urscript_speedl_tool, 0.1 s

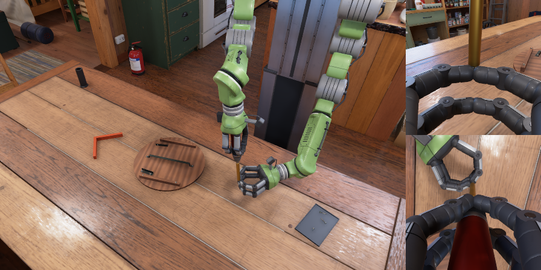R 106 663 655, 13 99 -8, -42 -2 -91, 0, tips 20 -5 145, 18 6 145, -18 8 145, -18 -11 146. L 123 832 644, -96 10 -26, -25 9 96, 0, tips 18 6 130, 18 -6 131, -18 -5 130, -18 6 130. Base. Camera 1710, 0 68 74, 100 0 0

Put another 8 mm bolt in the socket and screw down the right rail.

speedl(in_tool([-0.003, 0.000, -0.001, 0.01, -0.03, 1.54]), a=5) # right
rq_move(255) # right
set_thumb([0.000, 0.000, 0.000]) # right
set_index([0.000, 0.000, 0.000]) # right
set_middle([0.000, 0.000, 0.000]) # right
set_ring([0.000, 0.000, 0.000]) # right
speedl(in_tool([0.000, 0.000, 0.000, 0.00, 0.00, 0.00]), a=5) # left
rq_move(255) # left
set_thumb([0.000, 0.000, 0.000]) # left
set_index([0.000, 0.000, 0.000]) # left
set_middle([0.000, 0.000, 0.000]) # left
set_ring([0.000, 0.000, 0.000]) # left
set_base([0.000, 0.000, 0.00])
